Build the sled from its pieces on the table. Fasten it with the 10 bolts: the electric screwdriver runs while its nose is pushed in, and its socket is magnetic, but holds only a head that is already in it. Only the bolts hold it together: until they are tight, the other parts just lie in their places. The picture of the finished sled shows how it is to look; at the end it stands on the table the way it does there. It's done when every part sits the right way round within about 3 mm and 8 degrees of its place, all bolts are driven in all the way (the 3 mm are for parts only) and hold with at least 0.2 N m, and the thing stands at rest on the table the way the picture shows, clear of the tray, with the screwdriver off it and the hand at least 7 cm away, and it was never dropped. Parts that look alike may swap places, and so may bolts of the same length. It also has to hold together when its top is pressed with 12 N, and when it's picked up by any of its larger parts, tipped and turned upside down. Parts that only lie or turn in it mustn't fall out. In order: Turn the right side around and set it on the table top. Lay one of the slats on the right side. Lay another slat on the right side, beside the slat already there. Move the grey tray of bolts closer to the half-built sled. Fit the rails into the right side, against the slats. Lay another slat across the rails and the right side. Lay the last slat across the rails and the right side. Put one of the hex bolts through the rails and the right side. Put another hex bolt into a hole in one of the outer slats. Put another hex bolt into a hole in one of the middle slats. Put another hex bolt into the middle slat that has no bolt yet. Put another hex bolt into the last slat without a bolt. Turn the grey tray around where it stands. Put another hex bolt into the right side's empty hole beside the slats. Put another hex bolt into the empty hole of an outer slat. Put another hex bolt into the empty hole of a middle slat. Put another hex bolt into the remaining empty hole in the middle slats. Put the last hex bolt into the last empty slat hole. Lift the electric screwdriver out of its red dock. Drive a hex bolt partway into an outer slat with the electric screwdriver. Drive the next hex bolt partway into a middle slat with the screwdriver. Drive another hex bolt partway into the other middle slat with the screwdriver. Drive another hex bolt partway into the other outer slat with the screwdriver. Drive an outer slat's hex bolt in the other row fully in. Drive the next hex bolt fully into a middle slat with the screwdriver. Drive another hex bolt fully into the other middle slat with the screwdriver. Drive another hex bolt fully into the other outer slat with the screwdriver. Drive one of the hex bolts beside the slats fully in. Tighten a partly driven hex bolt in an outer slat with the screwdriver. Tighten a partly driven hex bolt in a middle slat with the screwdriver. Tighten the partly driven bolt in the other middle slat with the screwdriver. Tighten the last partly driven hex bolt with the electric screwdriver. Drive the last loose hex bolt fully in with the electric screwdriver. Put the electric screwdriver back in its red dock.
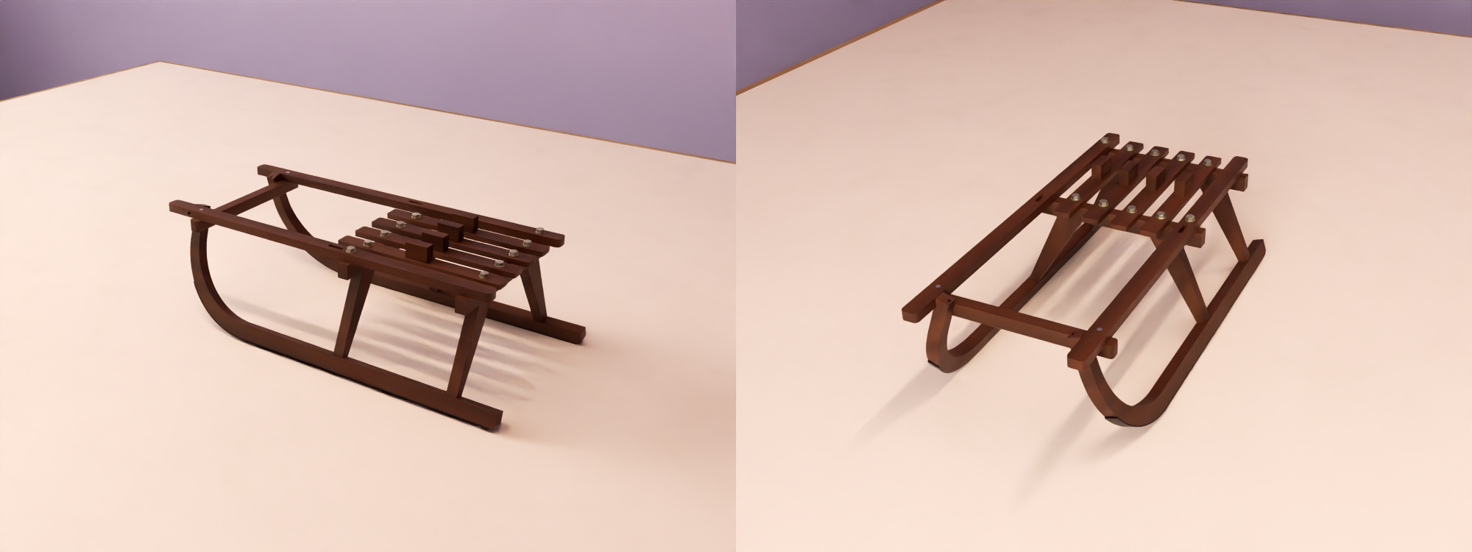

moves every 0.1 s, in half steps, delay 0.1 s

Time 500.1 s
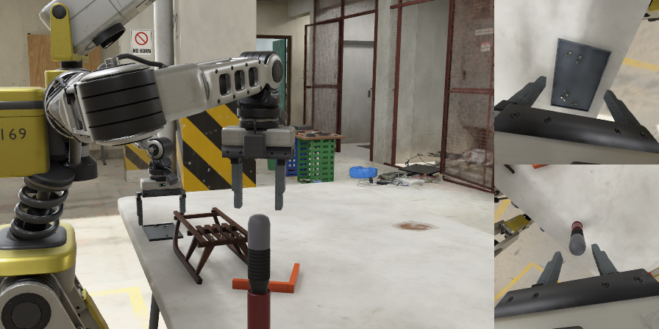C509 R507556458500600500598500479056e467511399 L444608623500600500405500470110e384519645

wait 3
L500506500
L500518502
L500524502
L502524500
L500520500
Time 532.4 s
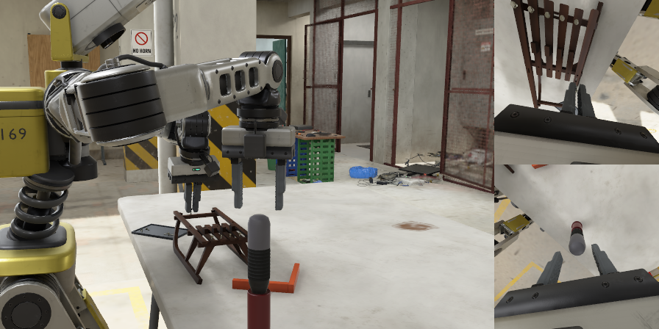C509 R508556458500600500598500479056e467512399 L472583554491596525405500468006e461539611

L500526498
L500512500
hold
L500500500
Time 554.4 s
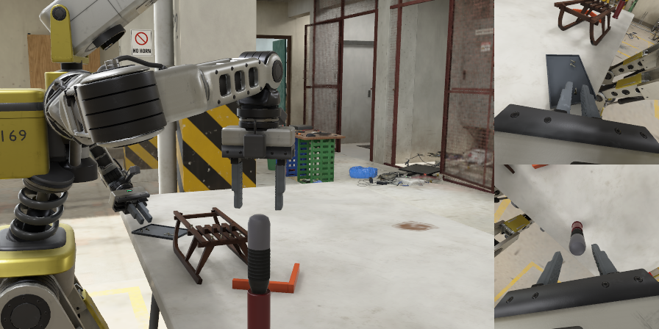C509 R507556458500600500598500479056e467512399 L432608629558547434425500434017e373519642

L500508498500498500500
L502510499
L500512498
L500512498
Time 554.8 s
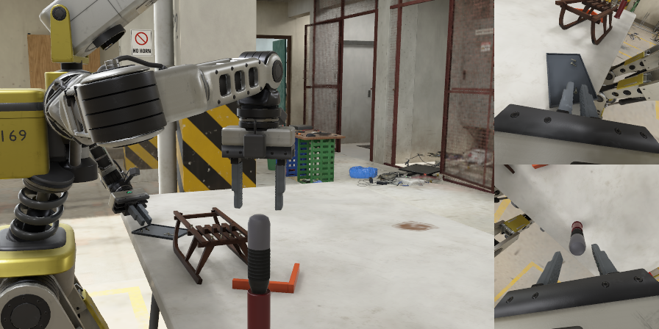C509 R507556458500600500598500479056e467512399 L432610628559547435426500433013e374520642

L502510499500500500503
L503508497
L501506496500500500496
L500504498
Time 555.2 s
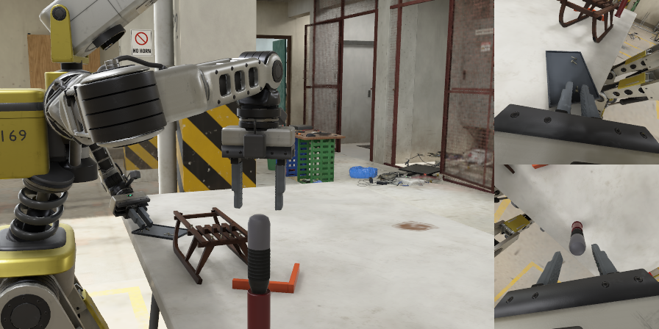C509 R508556458500600500598500479056e467512399 L432612628559547435426500433016e378521643

L502504499
L502504499
L500500500
hold
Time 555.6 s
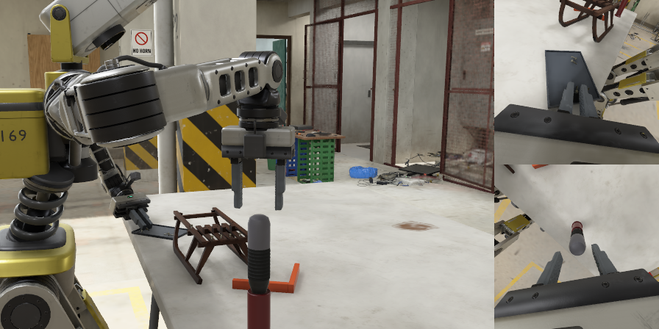C509 R507556458500600500598500479056e467512399 L433613627559547435426500433012e379521643

hold
hold
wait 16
L500500500500500500497
L500500500500500500505
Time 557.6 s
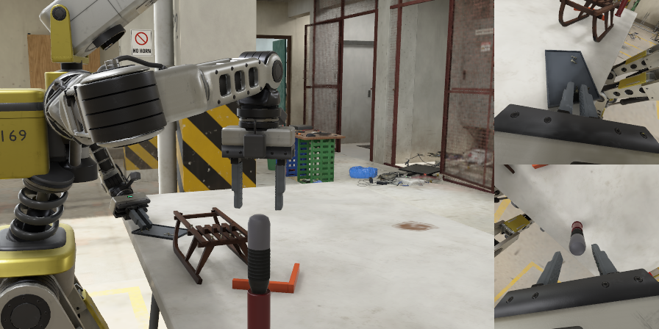C509 R507556458500600500598500479056e467512399 L432613627559547435426500433012e378521643

L500502500500500500505
hold
L500502500500500500505
hold
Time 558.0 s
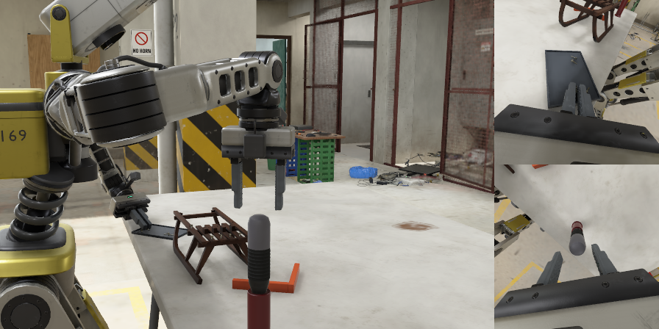C509 R507556458500600500598500479056e467512399 L433613627560547435426500433006e378521643

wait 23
L500498500
L500484500
L502464499502500500500e458478486
L505440497509500506500e438460474
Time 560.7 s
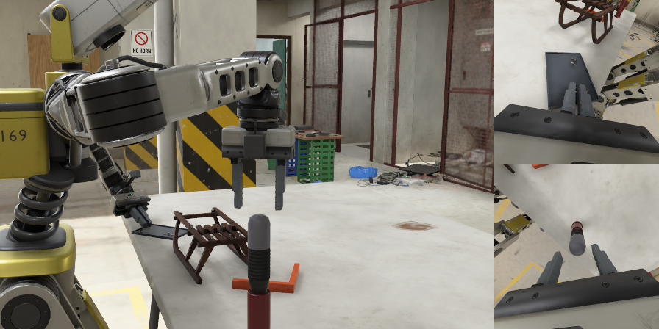C509 R508556458500600500598500479056e467511399 L433609627559548435426500433006e374519642

Re500504500 L511422497513502514500e432450467
L527418490518504517500
L542412481522506520500
L558428475524506520500
